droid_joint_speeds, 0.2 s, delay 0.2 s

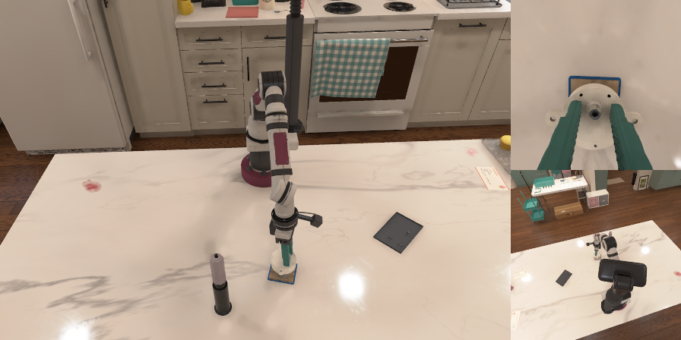R joints -4 43 90 -8 52 93, 458 48 77, 3 8 -100, 95 -30 1, 29. Camera 1133 -48 964, -77 1 -64, 3 100 -2

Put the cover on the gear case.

[-0.01, -0.21, -0.08, -0.13, 0.34, -0.05, 0.62]
